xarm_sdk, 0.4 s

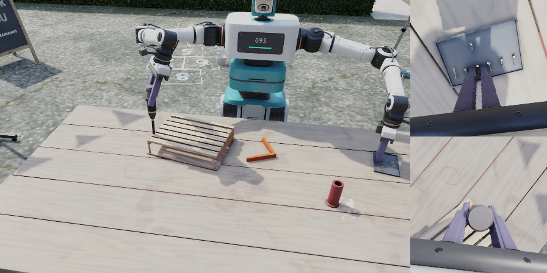R 482 -425 239, 18 -30 -94, -86 -51 0, 36. L 421 534 15, 0 0 -100, 94 -33 0, 9. Base. Camera 1634 -20 875, -82 -13 -56, -15 99 0
right.set_servo_cartesian([481.9, -424.5, 239.2, -179.8, -20.6, -59.4])
right.set_gripper_position(238)
left.set_servo_cartesian([420.8, 533.8, 15.0, 180.0, 0.0, 70.9])
left.set_gripper_position(62)
base.move(0.0, 0.0, 0.0)

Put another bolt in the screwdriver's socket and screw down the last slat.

right.set_servo_cartesian([482.1, -424.6, 234.2, -179.9, -20.4, -59.3])
right.set_gripper_position(135)
left.set_servo_cartesian([420.8, 533.8, 13.0, 180.2, 0.0, 70.9])
left.set_gripper_position(2)
base.move(-0.1, 0.0, 0.0)
